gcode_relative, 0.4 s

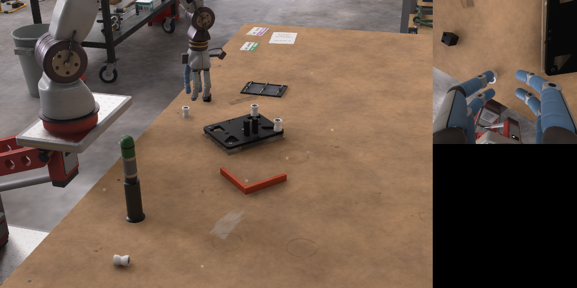R 581 291 98, -9 -2 -100, 61 -79 -4, 36, tips 18 -26 147, 18 26 147, -18 27 146, -18 -27 147. Base. Camera 1272 -1524 928, -29 84 -46, 95 31 -4

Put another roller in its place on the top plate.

G91 G1 X-48.0 Y2.3 Z-28.6 A0.7 B-4.1 C4.7 S36.3
